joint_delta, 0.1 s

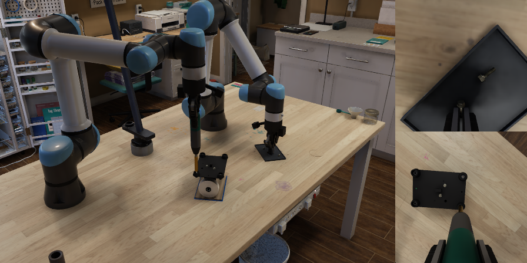R joints 26 -2 96 94 90 -12, 431 -87 323, 0 0 -100, 61 -79 0, 35. L joints -11 6 138 144 90 -2, 457 363 29, 0 0 -100, -16 99 0, 3. Camera 1244 -912 855, -62 64 -45, 72 69 -2

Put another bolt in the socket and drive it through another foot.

R500500501502501500490 L500500500500500500497
